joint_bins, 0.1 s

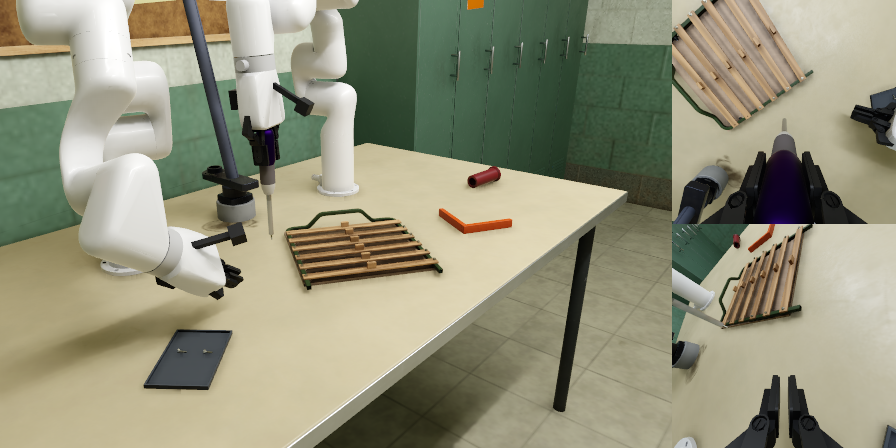R joints -15 13 -10 139 48 72 -113, 391 -314 74, -9 79 -60, 77 -32 -54, 8. L joints 78 12 -16 99 -1 70 84, 311 -142 254, 6 3 -100, 37 -93 0, 36. Camera 1127 -812 512, -64 68 -37, 73 68 -2

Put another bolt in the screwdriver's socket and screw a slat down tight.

131 125 126 128 127 122 161 26 129 111 130 150 123 121 123 0
